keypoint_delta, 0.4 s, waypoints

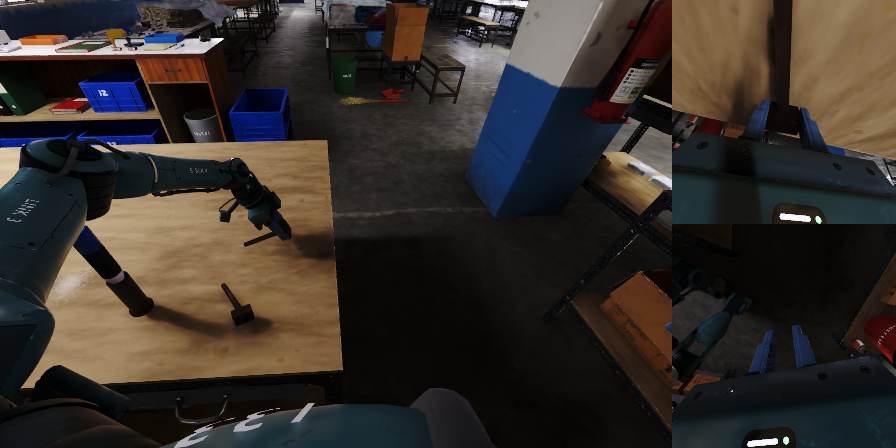R 415 302 165, 0 100 0, 86 0 51, 24. L -145 524 557, 43 90 8, -17 0 98, 40. Base. Head 19 42. Camera 558, 0 67 74, 100 0 0

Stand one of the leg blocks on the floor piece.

R500500500 L488438493464511500457518519 B500500500 E495500
